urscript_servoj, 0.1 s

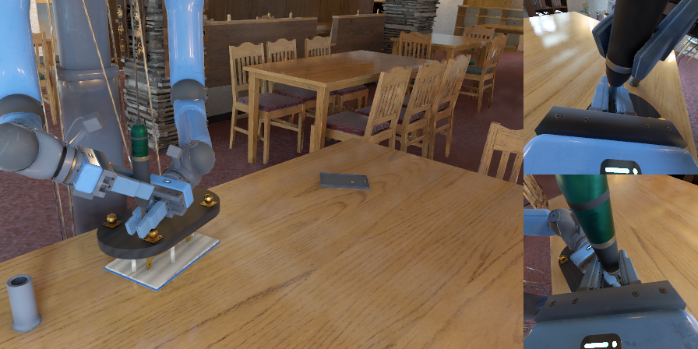R joints 12 13 91 64 -100 102, 528 -107 215, 11 88 -46, 99 -14 -4, 30. L joints -24 5 80 67 -38 107, 535 -124 139, 47 -83 -30, -87 -50 3, 14. Torso joints 724. Base. Camera 1291 -403 573, -74 55 -38, 58 81 3
servoj([0.2056, 0.2213, 1.5814, 1.1175, -1.7490, 1.7818]) # right
rq_move(173) # right
servoj([-0.4202, 0.0956, 1.3909, 1.1620, -0.6640, 1.8746]) # left
rq_move(218) # left
set_torso([0.724])
set_base([0.000, 0.000, 0.0000])

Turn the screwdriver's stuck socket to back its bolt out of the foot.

servoj([0.2056, 0.2200, 1.5808, 1.1195, -1.7486, 1.7802]) # right
rq_move(255) # right
servoj([-0.4190, 0.0978, 1.3880, 1.1638, -0.6678, 1.8812]) # left
rq_move(255) # left
set_base([0.000, 0.000, -0.0001])
